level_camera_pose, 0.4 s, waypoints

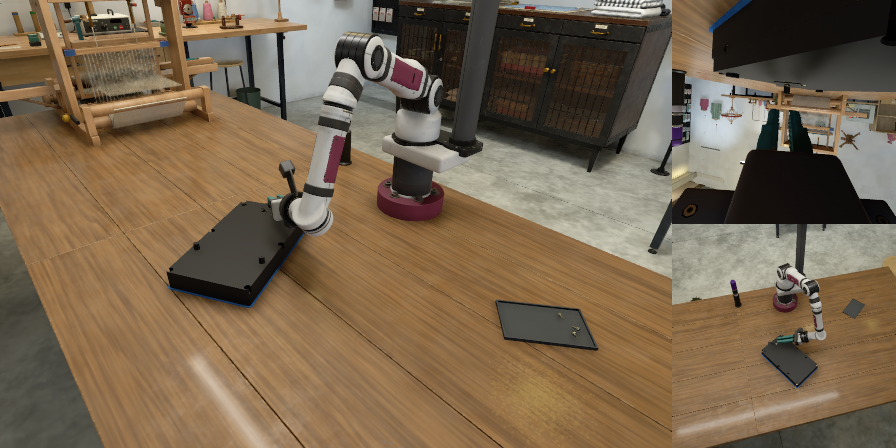R -131 455 859, -39 33 86, -91 0 -41, 10. Camera 538, 1 52 86, 100 -1 0
R467614465461533586409500459010

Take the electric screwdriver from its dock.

R470601476491546588401483498056
